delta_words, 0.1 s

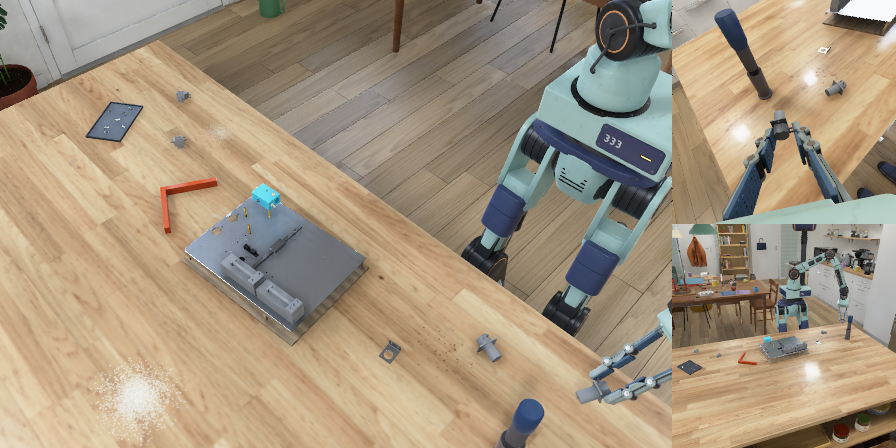R 447 896 433, -66 73 -16, -24 0 97, 31. Base. Camera 1765, 0 75 66, 100 0 0

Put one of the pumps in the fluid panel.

R up 3 tipaway 0 close 13
